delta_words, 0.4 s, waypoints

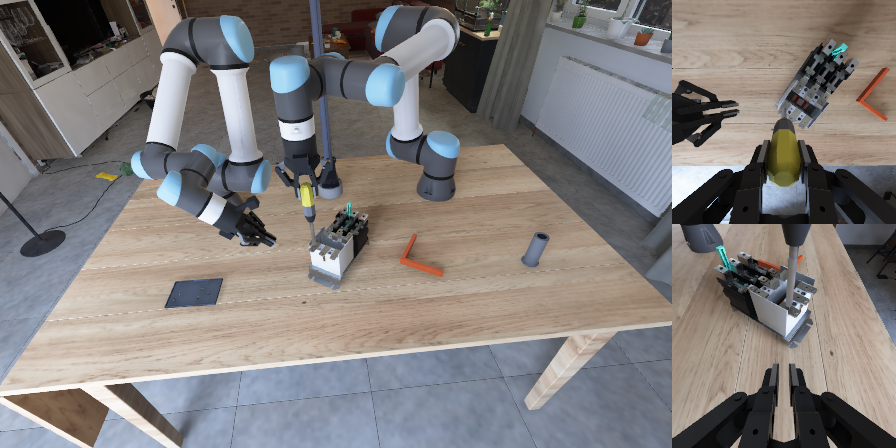R -230 610 666, 71 71 5, 8 -1 -100, 11. L -100 449 666, 0 100 2, 100 0 8, 30. Camera 760, -4 65 76, 100 6 0

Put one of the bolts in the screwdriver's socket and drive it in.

L down 4 tipaway 0 close 30
